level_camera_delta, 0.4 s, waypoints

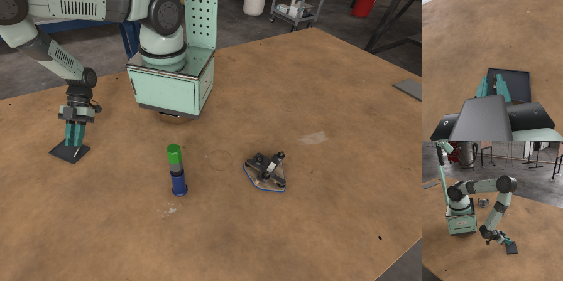R -450 560 480, -8 65 -76, -99 0 10, 19. Camera 605, 2 75 67, 100 -3 0

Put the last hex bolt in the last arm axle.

R499522500500500500500
